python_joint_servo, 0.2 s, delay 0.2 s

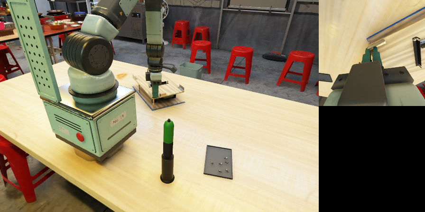R joints 8 43 7 129 -26 11 -107, 350 -41 83, -3 0 -100, 77 64 -2, 10. Camera -430 -567 579, 72 46 -51, 54 -84 -1
arm.servo_j([0.137, 0.753, 0.122, 2.256, -0.449, 0.186, -1.873])
arm.gripper.move(0.010)

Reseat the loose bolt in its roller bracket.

arm.servo_j([0.138, 0.753, 0.120, 2.256, -0.448, 0.186, -1.871])
arm.gripper.move(0.022)
